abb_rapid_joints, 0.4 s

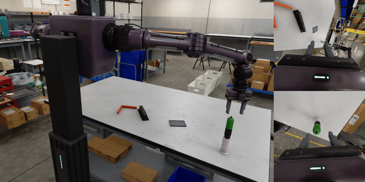R joints 85 66 -109 35 -74 18 -148, 423 -681 260, 0 0 -100, 50 -87 0, 60. L joints 91 82 -122 124 -10 13 -28, 436 135 339, 37 -78 -50, 22 -45 86, 32. Torso joints 887. Base. Camera -654 -758 719, 79 51 -35, 55 -84 2
T_ROB_R: MoveAbsJ [85.1,66.0,-109.0,34.8,-74.1,17.9,-147.9], vmax, fine, tool0;
T_ROB_R: g_MoveTo 60.4;
T_ROB_L: MoveAbsJ [90.5,81.8,-122.0,124.2,-10.5,13.1,-28.4], vmax, fine, tool0;
T_ROB_L: g_MoveTo 31.8;
Set_torso [887.4];
Set_base [0.0,0.0,0.0];

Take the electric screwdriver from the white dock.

T_ROB_R: MoveAbsJ [83.7,66.3,-108.5,35.7,-72.9,18.0,-147.1], vmax, fine, tool0;
T_ROB_L: MoveAbsJ [90.5,81.7,-122.0,124.2,-10.5,13.1,-28.3], vmax, fine, tool0;
